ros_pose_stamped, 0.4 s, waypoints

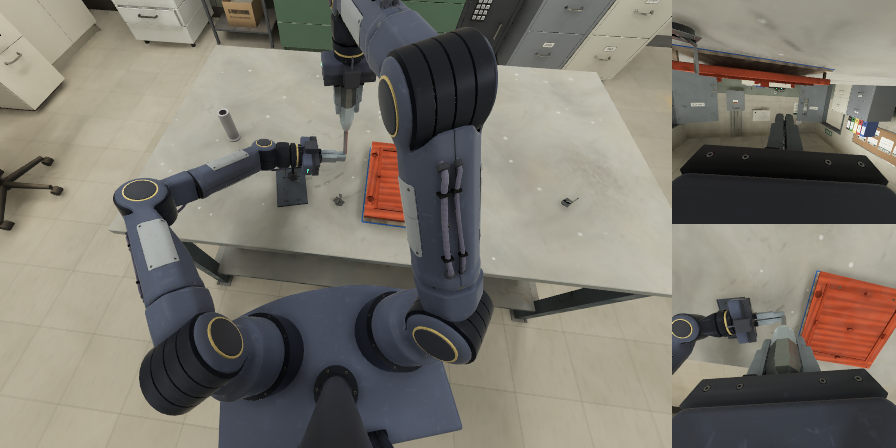R 560 -121 267, -1 0 -100, -2 -100 0, 34. L 560 -110 95, -2 -98 -18, 100 -2 0, 2. Base. Camera 37 -10 690, 45 -7 -89, -16 -99 0
right_pose: {position: {x: 0.5602, y: -0.1209, z: 0.2673}, orientation: {x: 1.000, y: -0.009, z: -0.003, w: 0.000}}
right_gripper: {position: 0.0342}
left_pose: {position: {x: 0.5602, y: -0.1101, z: 0.0947}, orientation: {x: 0.548, y: 0.537, z: -0.458, w: 0.448}}
left_gripper: {position: 0.0018}
base: {forward: 0.0000, left: 0.0000, turn_left: 0.000}

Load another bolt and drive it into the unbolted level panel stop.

right_pose: {position: {x: 0.5595, y: -0.1196, z: 0.2611}, orientation: {x: 1.000, y: -0.009, z: -0.002, w: 0.001}}
right_gripper: {position: 0.0010}
left_pose: {position: {x: 0.5603, y: -0.1097, z: 0.0949}, orientation: {x: 0.548, y: 0.536, z: -0.459, w: 0.449}}
left_gripper: {position: 0.0000}
base: {forward: -0.0001, left: 0.0000, turn_left: 0.000}
